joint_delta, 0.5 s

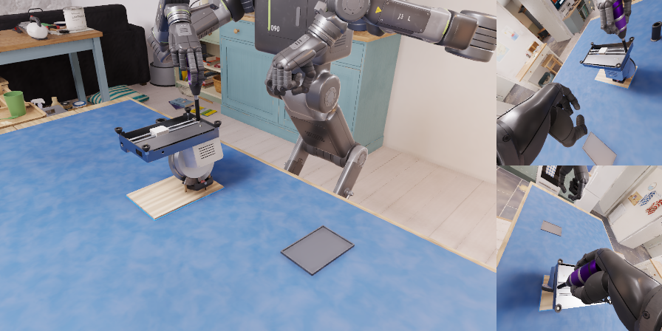R joints 60 22 -45 110 67 -89 6, 425 -5 306, -2 4 -100, 46 89 2, 28, tips 14 28 124, 24 71 126, 6 71 125, -10 43 56, -22 41 51. L joints 68 80 -54 121 90 -67 6, 401 297 322, 0 0 -100, -82 57 0, 3, tips 18 -33 106, 18 -60 108, 7 -43 74, -10 -40 66, -22 -39 59. Torso joints 342. Base. Camera 1058 834 621, -62 -62 -49, -71 70 0

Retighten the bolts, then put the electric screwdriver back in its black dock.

R500498501475534507433485t503532487i498486497m501481492r500500500l500500501 L500500500500500500500499t500500500i500501500m499500500r500500499l500500500 B500500500
